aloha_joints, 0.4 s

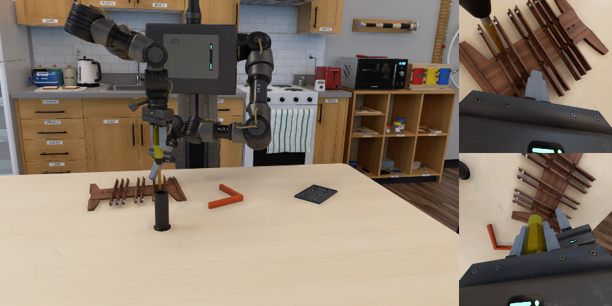R joints 102 9 -113 112 -66 4 50, 440 -73 182, -1 0 -100, -63 -78 0, 29. L joints 39 5 -97 108 -3 -83 -104, 368 -114 42, 55 -33 -77, -51 -86 0, 0. Torso joints 768. Base. Camera 1677 187 503, -96 -2 -27, -3 100 2
[0.685, 0.083, -1.688, 1.876, -0.050, -1.454, -1.817, 0.00, 1.779, 0.158, -1.971, 1.955, -1.158, 0.063, 0.878, 0.26, 0.768, 0.000, 0.000, 0.000]

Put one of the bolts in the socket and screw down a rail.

[0.683, 0.084, -1.686, 1.875, -0.051, -1.453, -1.819, 0.00, 1.770, 0.154, -1.976, 1.950, -1.156, 0.053, 0.875, 0.00, 0.768, 0.000, 0.000, 0.000]
